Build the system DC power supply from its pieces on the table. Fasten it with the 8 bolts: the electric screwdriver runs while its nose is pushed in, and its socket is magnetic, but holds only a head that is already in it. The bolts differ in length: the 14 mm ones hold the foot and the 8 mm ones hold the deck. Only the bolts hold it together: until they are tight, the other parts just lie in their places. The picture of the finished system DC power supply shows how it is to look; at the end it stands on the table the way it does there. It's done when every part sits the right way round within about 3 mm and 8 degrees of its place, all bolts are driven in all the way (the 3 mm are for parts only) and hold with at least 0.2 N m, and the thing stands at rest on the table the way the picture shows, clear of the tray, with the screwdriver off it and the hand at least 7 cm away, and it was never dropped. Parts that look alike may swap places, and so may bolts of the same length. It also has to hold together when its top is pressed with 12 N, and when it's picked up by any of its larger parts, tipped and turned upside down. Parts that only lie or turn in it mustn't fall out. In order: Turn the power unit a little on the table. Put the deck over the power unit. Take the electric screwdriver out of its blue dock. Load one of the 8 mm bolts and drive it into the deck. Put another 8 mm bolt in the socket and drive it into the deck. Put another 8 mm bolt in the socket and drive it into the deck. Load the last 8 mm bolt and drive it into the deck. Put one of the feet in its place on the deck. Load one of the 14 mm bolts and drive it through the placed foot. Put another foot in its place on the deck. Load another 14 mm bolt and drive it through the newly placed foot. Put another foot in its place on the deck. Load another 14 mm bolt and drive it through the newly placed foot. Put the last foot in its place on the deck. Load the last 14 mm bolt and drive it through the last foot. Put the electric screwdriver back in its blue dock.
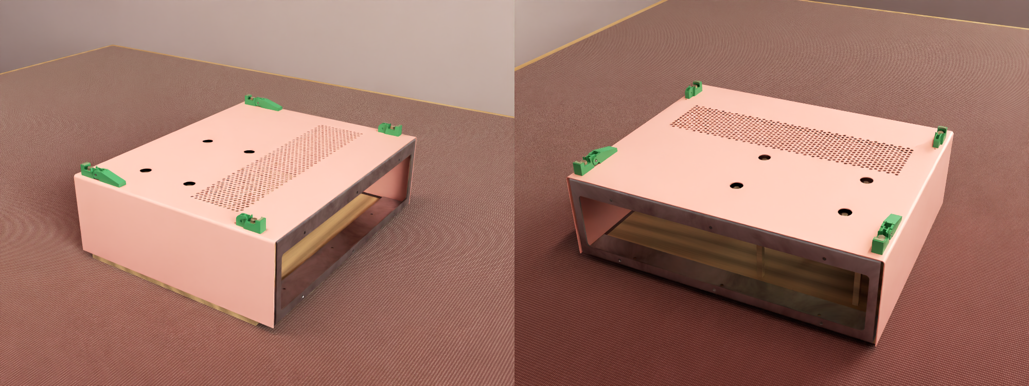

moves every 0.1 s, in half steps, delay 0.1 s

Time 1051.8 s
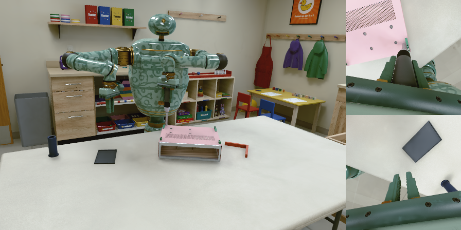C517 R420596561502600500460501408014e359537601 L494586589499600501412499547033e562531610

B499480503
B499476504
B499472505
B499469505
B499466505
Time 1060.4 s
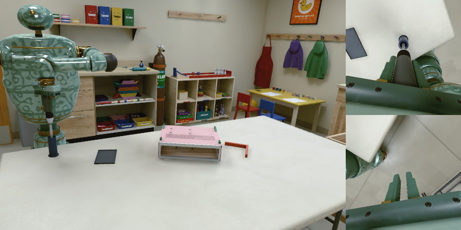C517 R279596496502600501478501402014e212537524 L356594539499600501405499530033e418537576

L500550503
L500550503e499546506
L500546503
L501542502
L503536500
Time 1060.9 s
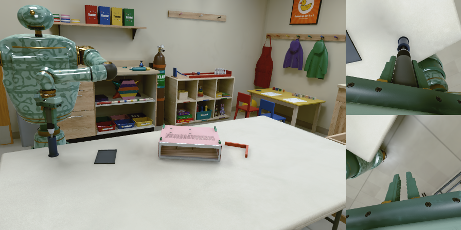C517 R279596496502600501478501402014e212537524 L356607539499600501405499530033e417547577

L501526502
L500516503
L500510503
L501506502
hold
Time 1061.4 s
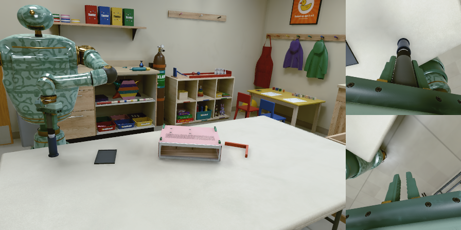C517 R279596496502600501478501402014e212537524 L356612539498600500405498530033e417551578

L502502503
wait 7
L502502503502500499519
hold
hold
hold
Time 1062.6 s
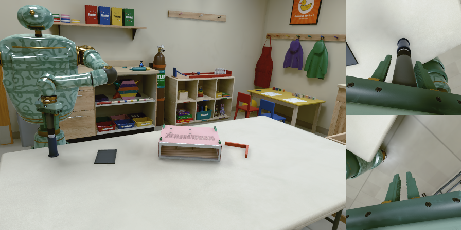C517 R279596496502600501478501402014e212537524 L356612540498600501405498530052e417551578

hold
L500494500
L499482498
L499462498
L499442498
L500428500
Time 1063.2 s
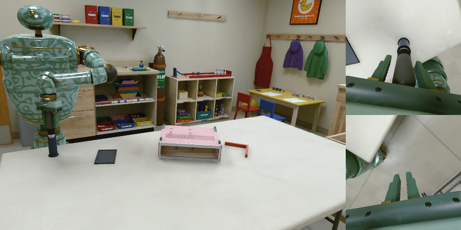C517 R279596496502600501478501402014e212537524 L356607539499600501405498530052e418545577

L498424501
L498424501
L500426503e502450499
L501440502
L503460500
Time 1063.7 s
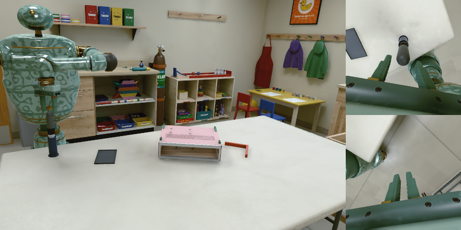C517 R279596496502600501478501402014e212537524 L356587539499600501405499530052e418532576

L502478499
L500492500
hold
hold
hold
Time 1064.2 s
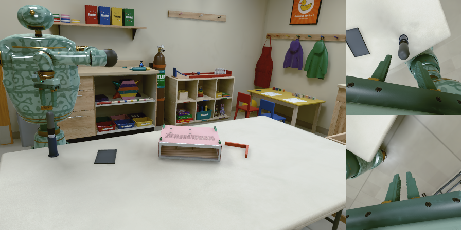C517 R279596496502600501478501402014e212537524 L356583539499600501405499530052e418529576

hold
hold
hold
hold
hold
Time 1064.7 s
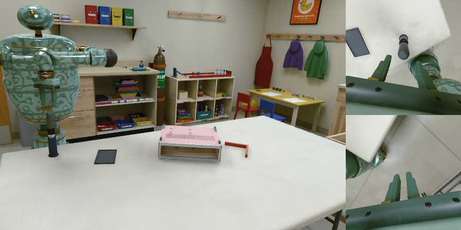C517 R279596496502600501478501402014e212537524 L356583539499600501405499530052e418529576

hold
hold
hold
hold
hold
